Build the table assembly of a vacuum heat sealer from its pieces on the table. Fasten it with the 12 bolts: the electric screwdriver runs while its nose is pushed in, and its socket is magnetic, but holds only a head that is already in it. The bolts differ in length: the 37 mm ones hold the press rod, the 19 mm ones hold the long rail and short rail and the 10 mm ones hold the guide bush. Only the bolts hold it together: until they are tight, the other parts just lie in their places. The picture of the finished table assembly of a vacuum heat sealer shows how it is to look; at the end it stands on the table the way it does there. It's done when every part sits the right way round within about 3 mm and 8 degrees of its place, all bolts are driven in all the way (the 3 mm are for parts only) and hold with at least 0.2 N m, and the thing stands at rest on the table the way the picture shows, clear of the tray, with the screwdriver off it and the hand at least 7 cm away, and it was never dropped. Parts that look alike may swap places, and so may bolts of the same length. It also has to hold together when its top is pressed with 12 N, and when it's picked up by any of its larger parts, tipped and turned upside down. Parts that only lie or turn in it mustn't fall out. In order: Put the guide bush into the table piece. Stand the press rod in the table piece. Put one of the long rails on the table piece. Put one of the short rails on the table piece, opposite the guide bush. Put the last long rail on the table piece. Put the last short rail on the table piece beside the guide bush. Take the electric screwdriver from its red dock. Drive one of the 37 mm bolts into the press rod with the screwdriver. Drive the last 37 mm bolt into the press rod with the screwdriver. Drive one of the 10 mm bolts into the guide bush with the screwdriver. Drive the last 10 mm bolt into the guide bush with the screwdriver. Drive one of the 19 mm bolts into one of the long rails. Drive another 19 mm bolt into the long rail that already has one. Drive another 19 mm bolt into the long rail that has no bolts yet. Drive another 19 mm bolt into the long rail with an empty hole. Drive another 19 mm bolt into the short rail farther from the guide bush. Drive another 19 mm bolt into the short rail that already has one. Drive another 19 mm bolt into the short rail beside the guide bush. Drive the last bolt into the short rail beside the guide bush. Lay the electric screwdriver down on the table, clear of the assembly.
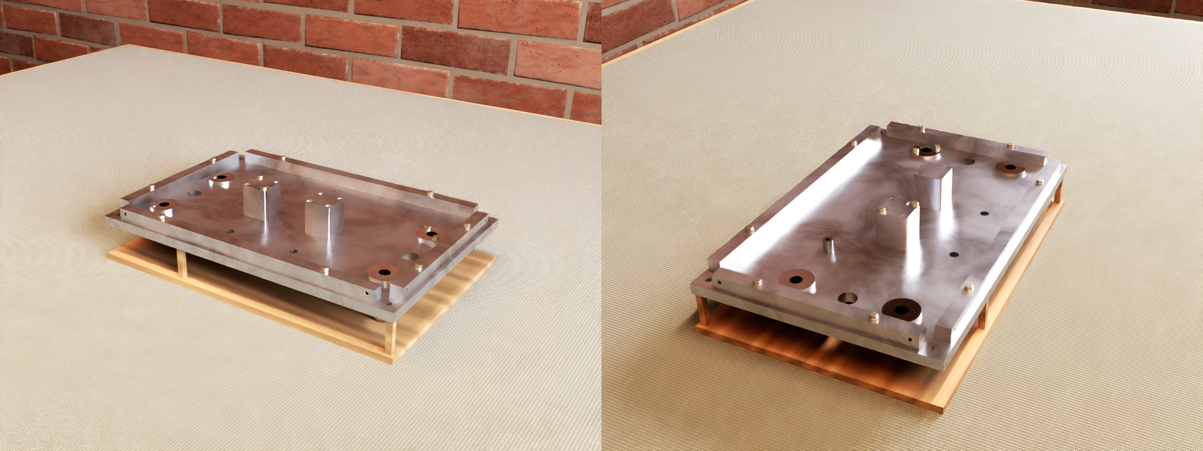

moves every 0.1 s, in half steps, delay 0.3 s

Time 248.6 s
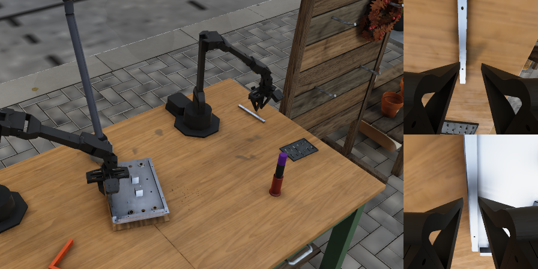C539 R436844584499600491593504537023 L587848739504600500572497569032

hold
R511466505501498490500 L496488505501500496500
hold
hold
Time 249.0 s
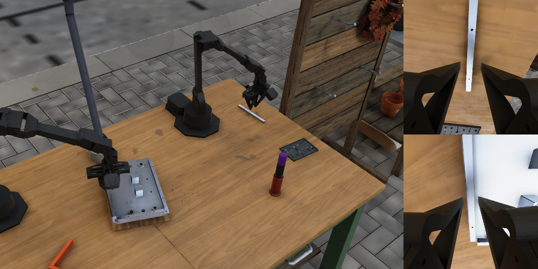C539 R437840584500600492593503537023 L583848741504600501572497569032

R511468505
hold
hold
hold
hold
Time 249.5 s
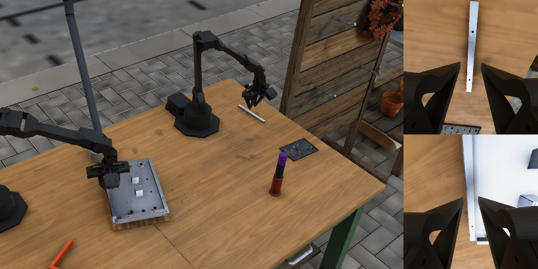C539 R437839584500600491593503537023 L582848741504600501572497569032

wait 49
L503498505
L505518505
L505536505501500498500
L501548502
L500544500
L500532500500498500500
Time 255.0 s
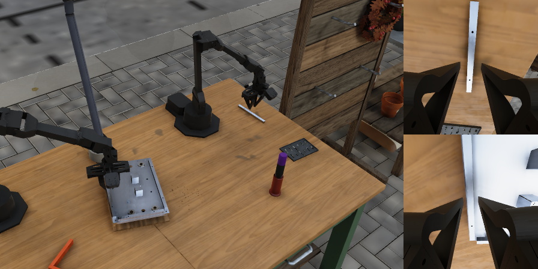C539 R437839584501600491593502537023 L583849741505600501572496569032

L501518502
hold
hold
hold
